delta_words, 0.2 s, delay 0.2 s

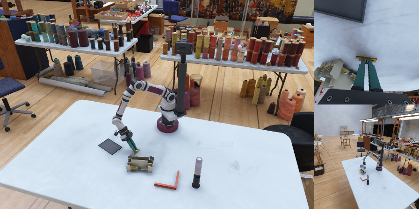R -155 1153 1187, 48 83 -28, 52 -1 86, 8. Camera 1174, 0 55 84, 100 0 0

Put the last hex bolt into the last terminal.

R right 0 tipaway 0 open 15
